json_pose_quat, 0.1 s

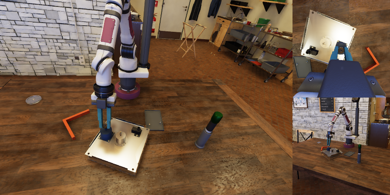R 386 -120 888, 22 -4 -97, -19 -98 0, 19. Camera 755 -66 1329, -75 20 -62, 17 98 11
{"arm": {"position": [0.386, -0.120, 0.888], "rotation": [0.011, 0.989, -0.096, 0.113], "gripper": 0.019}}

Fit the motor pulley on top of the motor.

{"arm": {"position": [0.389, -0.122, 0.885], "rotation": [0.007, 0.993, -0.101, 0.060], "gripper": 0.000}}
